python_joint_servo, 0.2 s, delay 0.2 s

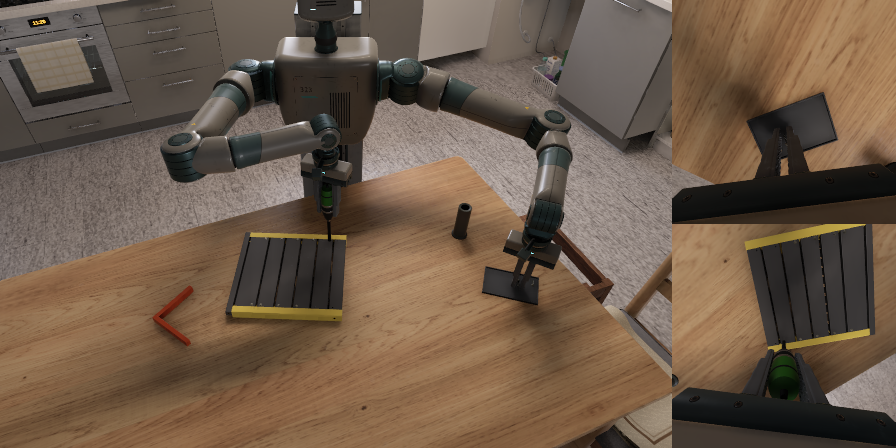R joints 94 15 -84 122 -83 93 -52, 424 17 159, 0 0 -100, -34 -94 0, 37. L joints 68 70 -72 91 -98 87 -7, 568 547 23, 0 0 -100, -46 -89 0, 10. Torso joints 604. Base. Camera 1431 92 1114, -70 -4 -71, -4 100 -2
right.servo_j([1.645, 0.254, -1.469, 2.123, -1.447, 1.629, -0.916])
right.gripper.move(0.037)
left.servo_j([1.193, 1.215, -1.260, 1.586, -1.703, 1.525, -0.129])
left.gripper.move(0.010)
torso.move(0.604)
base.move(0.000, 0.000, 0.000)

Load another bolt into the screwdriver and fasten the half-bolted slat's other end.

right.servo_j([1.640, 0.254, -1.474, 2.124, -1.455, 1.626, -0.915])
right.gripper.move(0.027)
left.servo_j([1.179, 1.213, -1.264, 1.578, -1.707, 1.508, -0.126])
